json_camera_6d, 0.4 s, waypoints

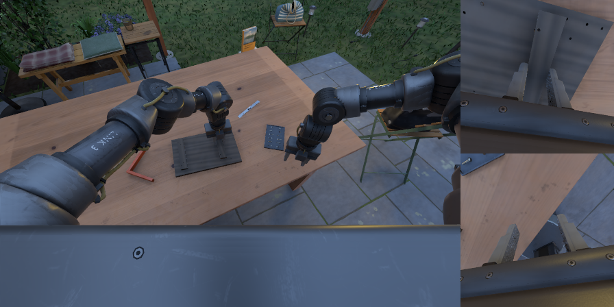R 260 28 716, 1 50 87, 94 29 -17, 59. L -53 -60 851, -1 50 87, 97 -21 13, 29. Base. Head 0 60. Camera 747, 0 -50 -87
{"right": {"position": [0.260, 0.028, 0.716], "rotation": [0.335, -0.819, 0.465, 0.942, 0.288, -0.172], "gripper": 0.059}, "left": {"position": [-0.053, -0.060, 0.851], "rotation": [-0.251, -0.841, 0.480, 0.968, -0.215, 0.130], "gripper": 0.029}, "base": [0.000, 0.000, 0.000], "head": [-0.001, 1.048]}

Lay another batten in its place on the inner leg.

{"right": {"position": [0.260, 0.028, 0.716], "rotation": [0.335, -0.819, 0.465, 0.942, 0.288, -0.172], "gripper": 0.059}, "left": {"position": [-0.056, -0.055, 0.853], "rotation": [-0.251, -0.840, 0.482, 0.968, -0.219, 0.123], "gripper": 0.017}, "base": [0.000, 0.000, 0.000], "head": [0.001, 1.046]}
